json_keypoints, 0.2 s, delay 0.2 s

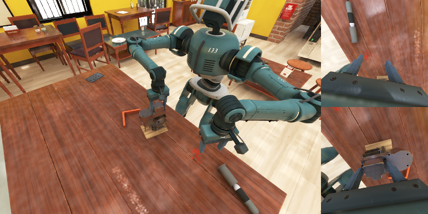R 418 -23 200, -1 -1 -100, 96 -28 -1, 69. L 471 341 277, 0 0 -100, 84 -54 0, 64. Base. Camera 802 423 766, -48 -53 -70, -75 67 1
{"right": {"points": [419.2, -22.2, 320.4, 375.0, -10.7, 200.8, 460.8, -35.3, 200.0]}, "left": {"points": [470.7, 341.4, 396.9, 506.3, 318.5, 277.1, 436.1, 364.0, 276.7]}, "base": [0.0, 0.0, 0.000]}

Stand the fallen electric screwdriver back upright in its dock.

{"right": {"points": [419.1, -22.2, 322.2, 375.8, -11.2, 202.6, 459.8, -34.9, 201.8]}, "left": {"points": [470.5, 341.3, 397.0, 506.1, 318.4, 277.2, 435.9, 364.0, 276.8]}, "base": [0.0, -0.2, 0.000]}
